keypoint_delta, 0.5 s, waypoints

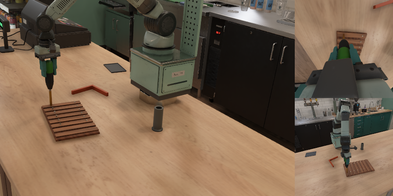R -398 558 1445, 1 100 0, 77 0 64, 36. Camera 736, 2 41 91, 100 -6 0

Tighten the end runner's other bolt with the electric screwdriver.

R484500521522498489506498477
